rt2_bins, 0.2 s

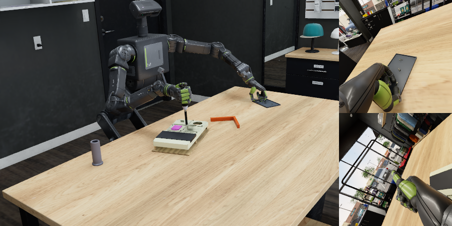R 646 -309 238, 85 51 11, 53 -84 -13, 0, tips 64 95 80, 22 31 67, 5 28 63, -11 27 62, -28 39 71. L 635 317 -2, 9 -24 -97, -92 -40 1, 4, tips 17 -33 106, 18 -60 107, 6 -44 74, -10 -40 66, -22 -39 60. Base. Camera 1712 -1724 731, -62 71 -32, 76 64 -6

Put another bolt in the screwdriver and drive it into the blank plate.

0 134 115 125 147 138 129 255 128 128 128 128 128 128 128 128 128 128 128 128 128 128 128 128 128 127 128 128 128 247 128 127 128 128 130 128 128 128 128 128 128 128 128 128 128 128 128 128
